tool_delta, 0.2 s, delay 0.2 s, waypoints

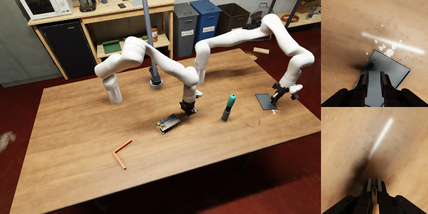R 132 869 684, 2 100 2, 71 0 -70, 8. L 723 872 770, 0 100 0, -86 0 -51, 22. Camera 923, -4 76 65, 100 5 0

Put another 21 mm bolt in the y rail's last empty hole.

R460486429502531499492 L500500500500500501500
